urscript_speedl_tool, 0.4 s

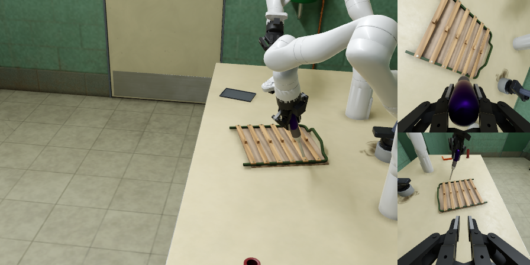R 326 635 1847, -10 56 -83, -99 0 12, 15. L 321 688 1347, 27 87 41, 77 -45 45, 37. Camera 884, 1 48 88, 100 -3 0

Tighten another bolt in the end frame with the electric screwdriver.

speedl(in_tool([0.000, 0.000, 0.000, 0.00, 0.00, 0.00]), a=5) # right
rq_move(210) # right
speedl(in_tool([0.000, 0.091, -0.037, 0.24, 0.00, 0.05]), a=5) # left
rq_move(255) # left
